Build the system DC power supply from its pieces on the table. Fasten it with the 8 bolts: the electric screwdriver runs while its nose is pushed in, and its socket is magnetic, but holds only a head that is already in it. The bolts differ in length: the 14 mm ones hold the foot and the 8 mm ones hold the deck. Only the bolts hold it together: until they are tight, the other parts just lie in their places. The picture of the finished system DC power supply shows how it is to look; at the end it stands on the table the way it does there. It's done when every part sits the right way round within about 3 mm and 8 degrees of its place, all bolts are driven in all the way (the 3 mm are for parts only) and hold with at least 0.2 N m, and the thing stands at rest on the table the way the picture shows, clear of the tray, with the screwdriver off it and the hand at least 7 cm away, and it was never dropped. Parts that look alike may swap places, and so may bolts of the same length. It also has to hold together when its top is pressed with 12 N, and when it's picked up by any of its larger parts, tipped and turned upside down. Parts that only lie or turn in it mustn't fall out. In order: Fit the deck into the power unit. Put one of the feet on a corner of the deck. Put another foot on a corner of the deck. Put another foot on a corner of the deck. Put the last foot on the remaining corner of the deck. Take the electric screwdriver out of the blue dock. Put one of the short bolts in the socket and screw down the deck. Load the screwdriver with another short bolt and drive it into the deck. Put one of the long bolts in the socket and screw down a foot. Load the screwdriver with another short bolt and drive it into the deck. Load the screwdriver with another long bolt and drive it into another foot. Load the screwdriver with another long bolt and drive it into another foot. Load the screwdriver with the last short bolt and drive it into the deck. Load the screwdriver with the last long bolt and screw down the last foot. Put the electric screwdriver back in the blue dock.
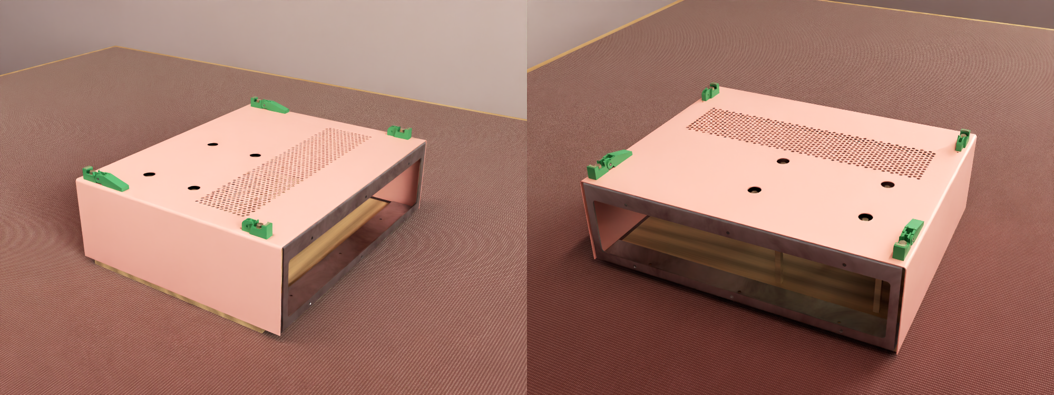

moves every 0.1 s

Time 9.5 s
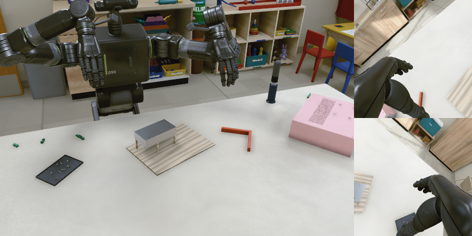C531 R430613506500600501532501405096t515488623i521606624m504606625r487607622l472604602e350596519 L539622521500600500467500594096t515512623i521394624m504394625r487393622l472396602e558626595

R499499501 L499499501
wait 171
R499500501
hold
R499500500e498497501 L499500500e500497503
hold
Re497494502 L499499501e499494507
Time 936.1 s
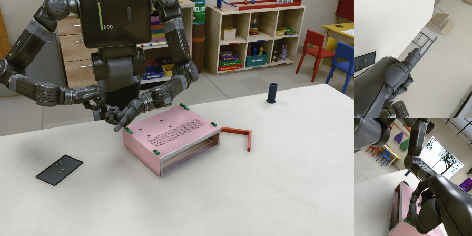C531 R428652517546584528569446549000t518539606i520551608m506545563r490543556l478542551e334627539 L441627468422449465530420552000t566405580i522458578m505465571r489467569l471454576e509641573

R505497505
R505497504
R504496502501500500500
R503496500
R502497499t502506497
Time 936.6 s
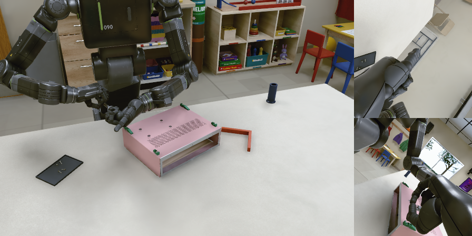C531 R429650517546584528569446549000t518539606i520551608m506545563r490543556l478542551e334627538 L441627468422449465530420552000t566405580i522458578m505465571r489467569l471454576e509641573

hold
hold
R501499501
hold
hold
R501499501
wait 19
R501499500
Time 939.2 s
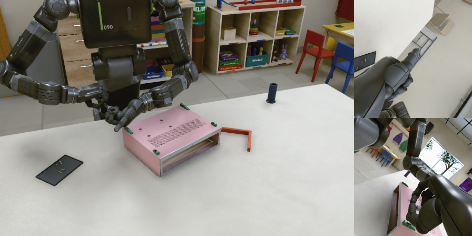C531 R430650517546584528569446549000t519539606i520551608m506545563r490543556l478542551e335627538 L441627468422449465530420552000t566405580i522458578m505465571r489467569l471454576e509641573

R501500499
hold
R501499501
R502498501
R502497501
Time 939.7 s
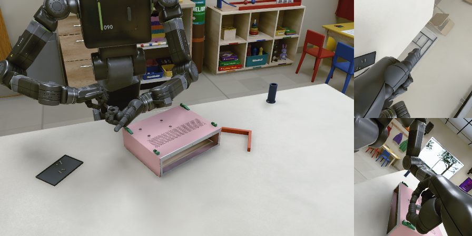C531 R430650517546584528568446549000t519539606i520551608m506545563r490543556l478542551e335628537 L441627468422449465530420552000t566405580i522458578m505465571r489467569l471454576e509641573

R501497501
R500498500
R499499499
R500500499
R501501500
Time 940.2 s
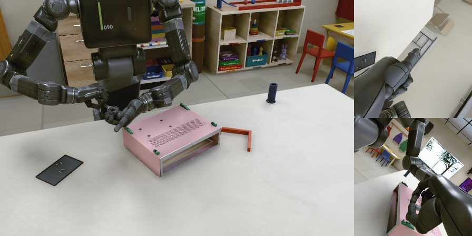C531 R430650516546584528568446549000t519539607i520551608m506545563r490543556l478542551e335627537 L441627468422449465530420552000t566405580i522458578m505465571r489467569l471454576e509641573

R503500501
R503499502
R502497502
R501496501
R499498500
